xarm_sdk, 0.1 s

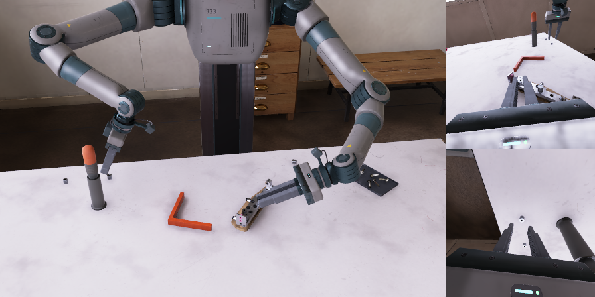R 508 -404 52, -3 -40 -91, 100 -8 0, 40. L 712 88 72, 12 -93 -34, -99 -13 0, 15. Base. Camera 1829 -33 1032, -82 1 -57, 1 100 -1
right.set_servo_cartesian([507.8, -404.2, 52.0, 179.8, 23.9, 85.3])
right.set_gripper_position(263)
left.set_servo_cartesian([712.0, 88.4, 71.5, 180.0, -69.8, -82.5])
left.set_gripper_position(97)
base.move(0.0, 0.0, 0.0)

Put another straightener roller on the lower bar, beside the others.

right.set_servo_cartesian([507.8, -404.3, 51.8, 179.8, 23.9, 85.3])
left.set_servo_cartesian([712.1, 84.9, 71.1, 179.9, -69.8, -82.5])
left.set_gripper_position(83)
base.move(-0.1, 0.0, 0.0)
